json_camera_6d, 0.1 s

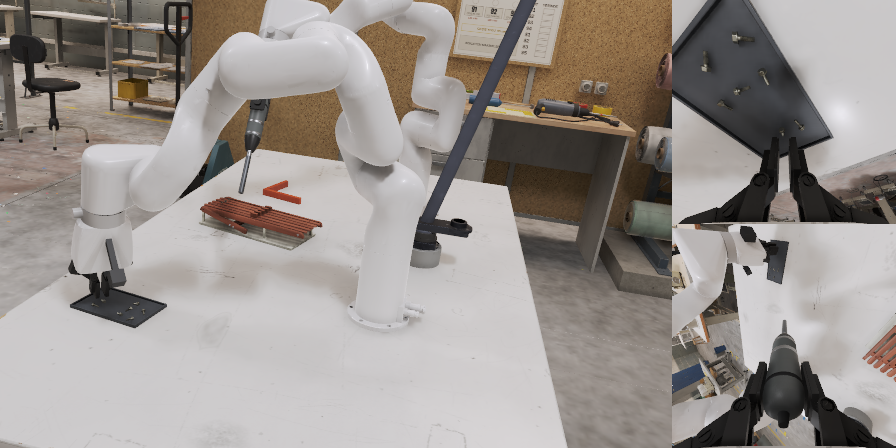R -168 -263 1350, -15 93 -34, 2 35 94, 35. L -448 113 1162, -23 83 51, -82 12 -56, 10. Camera 593, 10 -93 -35
{"right": {"position": [-0.168, -0.263, 1.350], "rotation": [-0.989, -0.130, 0.066, 0.017, 0.350, 0.937], "gripper": 0.035}, "left": {"position": [-0.448, 0.113, 1.162], "rotation": [0.529, 0.541, -0.654, -0.818, 0.119, -0.563], "gripper": 0.010}}

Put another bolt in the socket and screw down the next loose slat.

{"right": {"position": [-0.168, -0.264, 1.350], "rotation": [-0.989, -0.131, 0.066, 0.016, 0.354, 0.935], "gripper": 0.020}, "left": {"position": [-0.447, 0.112, 1.163], "rotation": [0.502, 0.545, -0.672, -0.836, 0.108, -0.537], "gripper": 0.010}}
